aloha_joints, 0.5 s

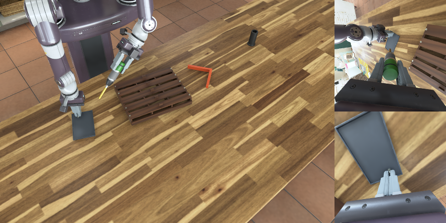R joints 11 28 79 74 -32 0 -132, 304 -236 19, -1 0 -100, -45 -89 0, 4. L joints -12 5 61 97 89 42 -75, 352 -26 232, 6 -70 -71, 10 71 -69, 33. Torso joints 788. Base. Camera 1205 -315 1022, -54 34 -77, 52 85 1
[-0.210, 0.088, 1.071, 1.693, 1.560, 0.739, -1.316, 0.35, 0.192, 0.481, 1.372, 1.294, -0.552, 0.001, -2.311, 0.04, 0.788, 0.000, 0.000, 0.000]

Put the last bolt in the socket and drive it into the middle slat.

[-0.207, 0.086, 1.071, 1.695, 1.559, 0.744, -1.317, 0.00, 0.206, 0.536, 1.289, 1.311, -0.561, 0.006, -2.315, 0.10, 0.787, 0.000, 0.000, 0.000]
